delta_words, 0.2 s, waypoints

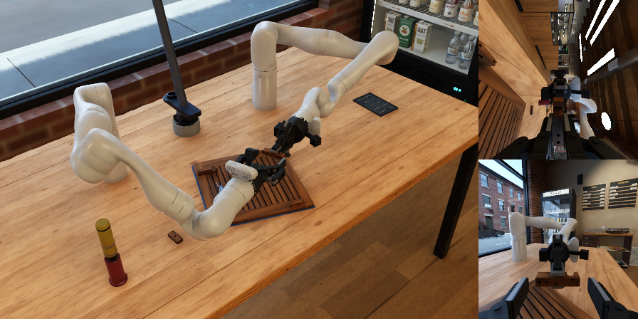R 52 855 1123, 52 0 85, 85 0 -52, 81. L 77 859 1166, -52 0 -85, 0 -100 0, 12. Camera 1770, -2 61 80, 100 4 0

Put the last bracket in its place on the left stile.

R left 15 down 2 near 21 tipaway 0 L right 9 up 1 away 14 tipaway 0 close 12
